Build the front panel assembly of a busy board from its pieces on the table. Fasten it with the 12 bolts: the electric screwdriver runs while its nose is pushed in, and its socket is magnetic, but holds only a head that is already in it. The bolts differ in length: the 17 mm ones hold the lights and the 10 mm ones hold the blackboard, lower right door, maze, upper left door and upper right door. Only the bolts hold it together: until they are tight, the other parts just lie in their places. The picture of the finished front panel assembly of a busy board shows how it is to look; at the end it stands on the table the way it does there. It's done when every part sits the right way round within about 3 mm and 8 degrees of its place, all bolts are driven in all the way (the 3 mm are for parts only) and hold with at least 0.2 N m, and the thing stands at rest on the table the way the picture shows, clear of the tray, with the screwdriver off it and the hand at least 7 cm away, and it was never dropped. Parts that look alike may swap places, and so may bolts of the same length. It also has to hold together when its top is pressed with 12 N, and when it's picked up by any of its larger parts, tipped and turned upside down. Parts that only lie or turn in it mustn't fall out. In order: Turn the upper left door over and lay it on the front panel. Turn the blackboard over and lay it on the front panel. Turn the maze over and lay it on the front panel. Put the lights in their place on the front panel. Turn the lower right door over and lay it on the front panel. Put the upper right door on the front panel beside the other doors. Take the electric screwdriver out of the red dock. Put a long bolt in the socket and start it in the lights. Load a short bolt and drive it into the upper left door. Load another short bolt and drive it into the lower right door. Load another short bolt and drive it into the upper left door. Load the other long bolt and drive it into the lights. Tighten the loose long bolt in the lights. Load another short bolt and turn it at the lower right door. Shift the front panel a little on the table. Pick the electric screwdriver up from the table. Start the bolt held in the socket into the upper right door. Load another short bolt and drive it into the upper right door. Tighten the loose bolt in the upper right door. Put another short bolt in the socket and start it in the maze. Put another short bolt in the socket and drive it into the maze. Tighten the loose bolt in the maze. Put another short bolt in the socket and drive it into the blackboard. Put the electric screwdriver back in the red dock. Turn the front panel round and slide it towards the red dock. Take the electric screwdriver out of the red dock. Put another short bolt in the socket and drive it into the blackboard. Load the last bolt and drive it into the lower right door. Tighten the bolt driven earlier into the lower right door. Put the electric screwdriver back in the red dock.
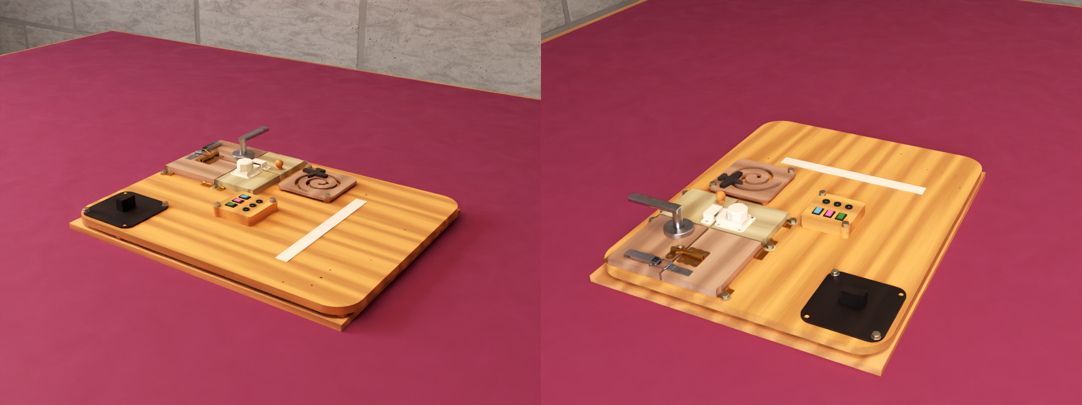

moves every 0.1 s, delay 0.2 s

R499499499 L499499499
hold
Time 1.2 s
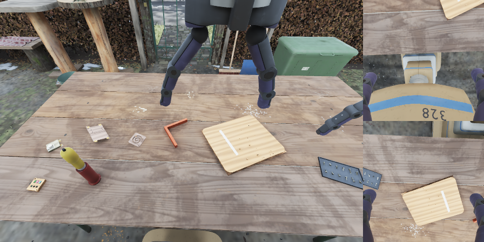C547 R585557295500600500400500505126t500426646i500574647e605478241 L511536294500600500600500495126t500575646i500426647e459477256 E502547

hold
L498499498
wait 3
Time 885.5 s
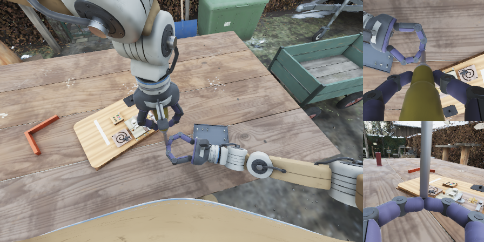C557 R485622303402500520520501598000t500493629i500507630e598593265 L485587303499600501403500476022t500519645i500480646e435498296 E500557

L499498498500517500500e500496497
L499498498500517500500
L499498499500518500500
L499498499500518500500
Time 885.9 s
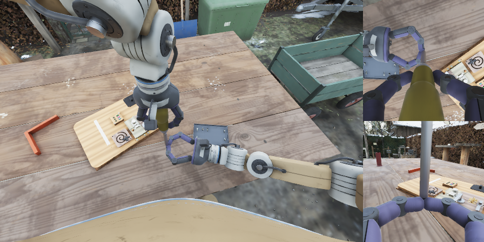C557 R485622303402500520520501598000t500493629i500507630e598593265 L485587303500600501400500503022t500519645i500480646e435497295 E500557

L500498499500518500500
L500498499500517500500
L499499499500518500500
Ri500494497 L499499499500518500500
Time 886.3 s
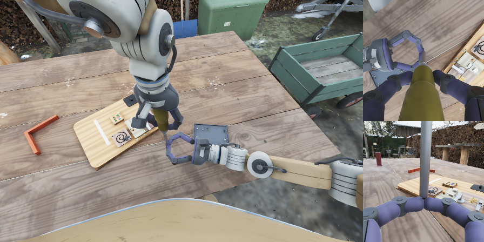C557 R485622303402500520520501598000t500493629i500507630e598593265 L486587303500600501405500530022t500519645i500480646e435496294 E500557

L499498499500517500500
L499498499500517500500e500496497
L498499499500518500500
L499498498500518500500
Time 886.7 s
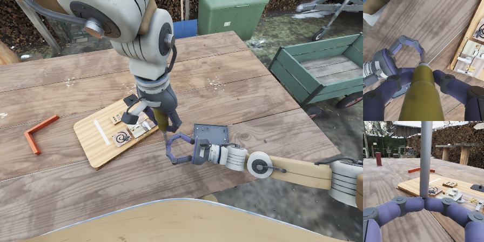C557 R485622303402500520520501598000t500493629i500507630e598593265 L486587303500600501416500554022t500519645i500480646e435495294 E500557

L499498499500517500500
L499499499500515500500
L499499499500502499500
L499498498500489500500
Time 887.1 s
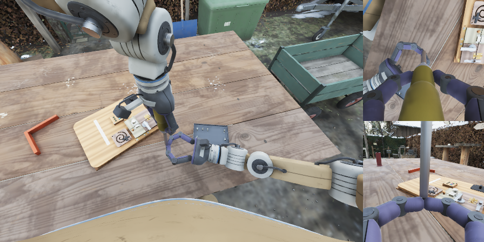C557 R485622303402500520520501598000t500493629i500507630e598593265 L486587303501600501434500575022t500519645i500480646e435494293 E500557

L500498498500483500500
L500499499500482500500
L499499499500482500500e501501501
L499498499500482500500
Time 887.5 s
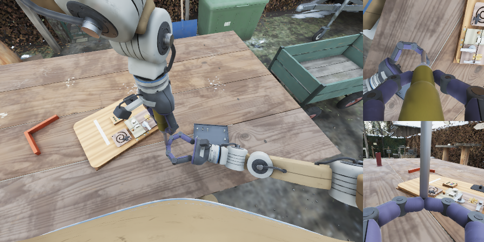C557 R485622303402500520520501598000t500493629i500507630e598593265 L486587303501600501430500571022t500519645i500480646e435494293 E500557

L499498499500482500500
Ri500493496 L499499499500482500500
L499499499500482500500
L499498498500483500500
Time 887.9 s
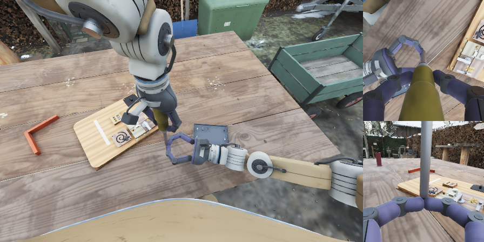C557 R485622303402500520520500598000t500493629i500507630e598593265 L485587303501600501413500550022t500519645i500480646e435495294 E500557

L499498498500482500500
L499498498500482500500
L500499498500482500500
L500499498500482500500
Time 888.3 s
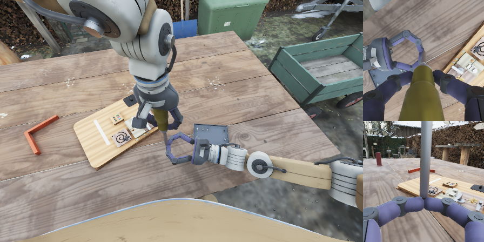C557 R485622303402500519519501598000t500493629i500507630e598593265 L485587303500600501402500521022t500519645i500480646e434496295 E500557

L500498499500482500500e502501500
L499498499500483500500
L499498499500483500500
L499498499500483500500
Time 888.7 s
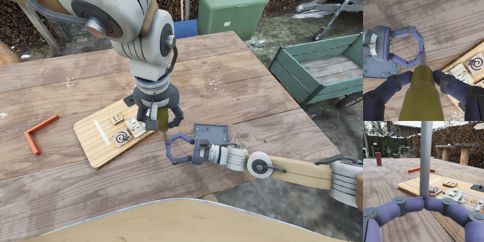C557 R485622303402500520520501598000t500493629i500507630e598593265 L485587303500600501400500494022t500519645i500480646e435497295 E500557

L499499499500482500500
L499499499500483500500
L499498499500490500500
hold
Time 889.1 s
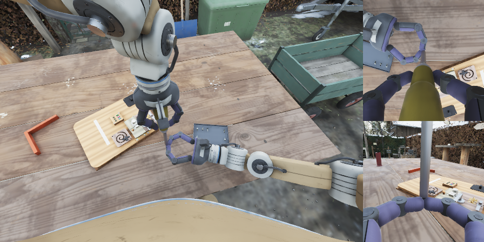C557 R485622303402500520520500598000t500493629i500507630e598593265 L485587303499600501405500469022t500519645i500480646e435498296 E500557

hold
L499497498
hold
L499496498
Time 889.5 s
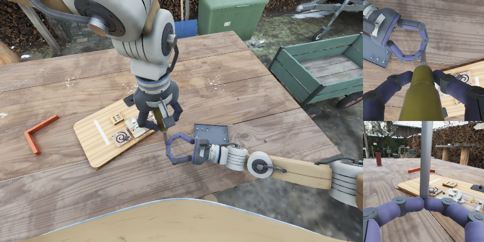C557 R485622303402500520520500598000t500493629i500507630e598593265 L485587303499600501408500460022t500519645i500480646e435499296 E500557

hold
hold
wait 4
L500498499500505500500
L500498499500513500500
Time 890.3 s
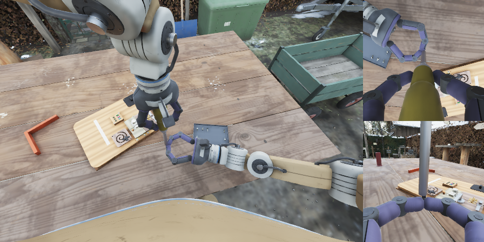C557 R485622303402500520520501598000t500493629i500507630e598593265 L485586303499600501408500460022t500519645i500480646e435499296 E500557

L499498499501517500500
L498498499501518500500e500495498
L499498499500513500500
hold
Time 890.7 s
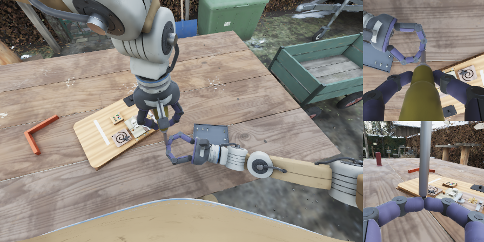C557 R485622303402500520520501598000t500493629i500507630e598593265 L485586303499600501403500475022t500519645i500480646e435498295 E500557

hold
hold
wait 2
L499498499500497500500
L499499500500490500500
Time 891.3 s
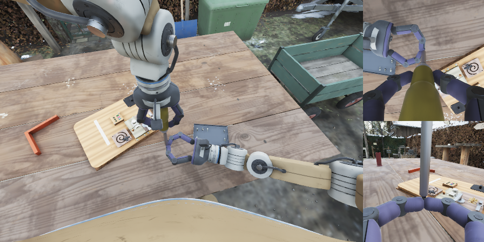C557 R485622303402500520520501598000t500493629i500507630e598593265 L485587303499600501401499487022t500519645i500480646e435498295 E500557

L499499500500485500500
L500499499500484500500
L500499498500486500500
L499498497501491500500
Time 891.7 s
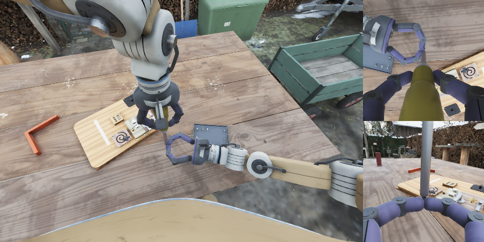C557 R485622303402500520520501598000t500493629i500507630e598593265 L485587303499600501403499474022t500519645i500480646e435498296 E500557

L499498498501496500500
L498498499500498500500
L498499499
L499499500
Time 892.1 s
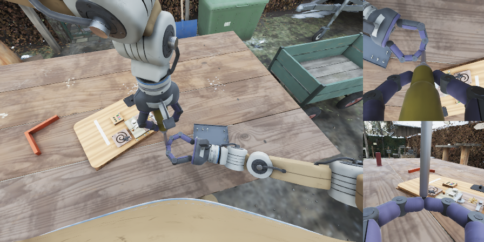C557 R485622303402500520520500598000t500493629i500507630e598593265 L485587303499600502408499461022t500519645i500480646e435499296 E500557

hold
hold
L500499498
hold
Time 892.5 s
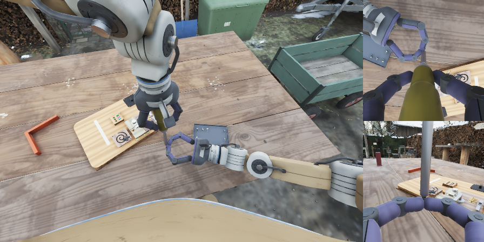C557 R485622303402500520520501598000t500493629i500507630e598593265 L485587303499600501408499460022t500519645i500480646e435499296 E500557

hold
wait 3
L499498498500502499500
L499498498500508499500
L499498499500515500500
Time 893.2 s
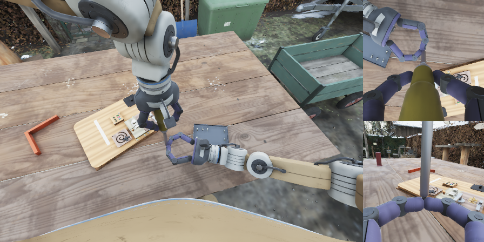C557 R485622303402500520520501598000t500493629i500507630e598593265 L485587303499600501408499460022t500519645i500480646e436499296 E500557

L499498499500518500500e501496497
L499498499500518500500
L499498499500517500500
L499498499500518500500
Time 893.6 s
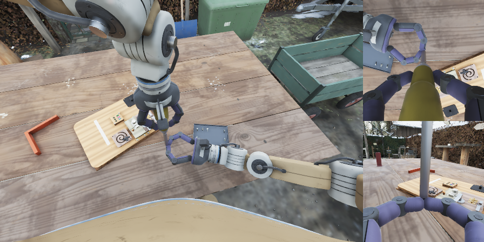C557 R485622303402500520520500598000t500493629i500507630e598593265 L485587303499600501403500474022t500519645i500480646e435498296 E500557

L499498499500518500500
Ri500494496 L499498498500518500500
L499498498500518500500
L499498499500518500500
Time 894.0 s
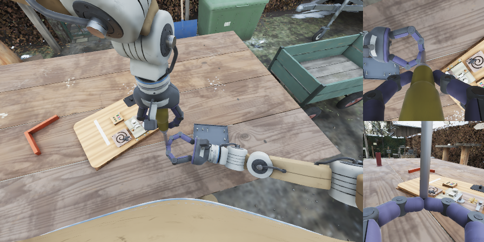C557 R485622303402500520520500598000t500493629i500507630e598593265 L485587303500600501400500504022t500519645i500480646e435497295 E500557

L499498499500517500500
L500498499500517500500e501496497
L499498499500518500500
L499497500500518500500
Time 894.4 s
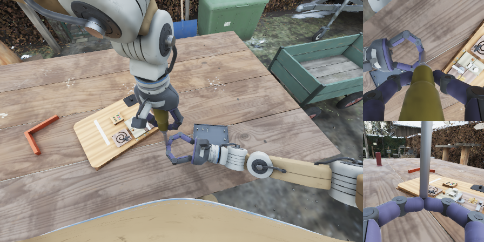C557 R485622303402500520520500598000t500493629i500507630e598593265 L486587303500600501405500530022t500519645i500480646e435497295 E500557

L499497500500518500500
L499498499500517500500
L499498499501518500500
L499498499501518500500
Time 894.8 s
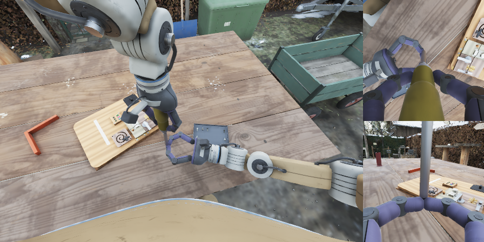C557 R485622303402500520520500598000t500493629i500507630e598593265 L486587303500600501416500555022t500519645i500480646e435495293 E500557

Ri500494497 L499498498500517500500
L499498498500514500500
L499498499500501500500
L499498499500488500500e500500500
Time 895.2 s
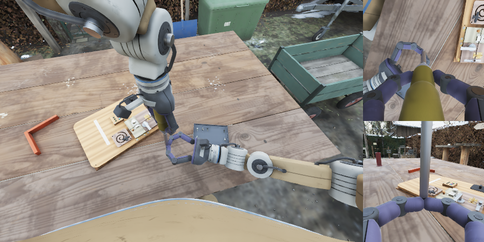C557 R485622303402500520520501598000t500493629i500507630e598593265 L486587303501600501434500575022t500519645i500480646e435494293 E500557

L500498499500483500500
L500498499501482500500
L499498499501482500500
L499498499500483499500
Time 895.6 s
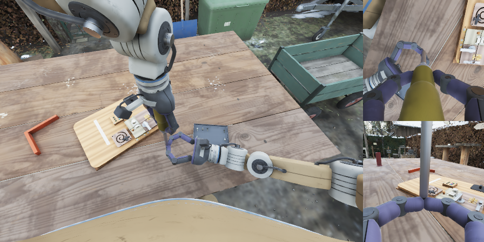C557 R485622303402500520520501598000t500493629i500507630e598593265 L486587303501600501427500568022t500519645i500480646e435494293 E500557

R499499499 L499498499500482499500
L499498499500482500500
L499499498500483500500
L499499498500483500500
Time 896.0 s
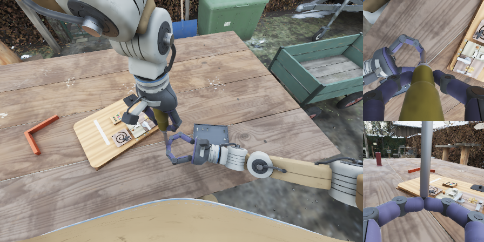C557 R485622303402500520520501598000t500493629i500507630e598593265 L486586303501600501413500549022t500519645i500480646e434495294 E500557

L499498498500482500500e501500500
L499498498500482500500
L500498498500482500500
L500498499500483500500
